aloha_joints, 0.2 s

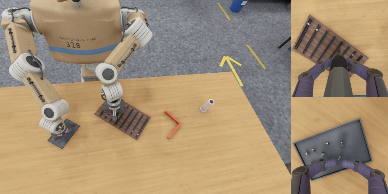R joints 95 -11 -142 36 -63 45 24, 493 -166 773, -11 -7 -99, -50 86 0, 5, tips 0 -11 130, 0 10 130. L joints 120 -5 -131 68 -60 43 -110, 470 114 911, -3 1 -100, -5 -100 0, 23, tips 0 19 145, 0 -20 146. Torso joints 427. Base. Camera 785 117 1637, -46 21 -86, 20 97 12
[2.102, -0.083, -2.292, 1.180, -1.041, 0.750, -1.921, 0.18, 0.000, 0.019, 0.145, 0.000, -0.020, 0.146, 1.655, -0.192, -2.487, 0.632, -1.092, 0.783, 0.422, 0.04, 0.000, -0.011, 0.130, 0.000, 0.010, 0.130, 0.427, 0.000, 0.000, 0.000]

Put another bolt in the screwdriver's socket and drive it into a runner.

[2.102, -0.082, -2.292, 1.182, -1.041, 0.748, -1.920, 0.06, 0.000, -0.002, 0.136, 0.000, 0.014, 0.129, 1.655, -0.192, -2.487, 0.632, -1.092, 0.783, 0.422, 0.04, 0.000, -0.011, 0.130, 0.000, 0.011, 0.130, 0.427, 0.000, 0.000, 0.000]
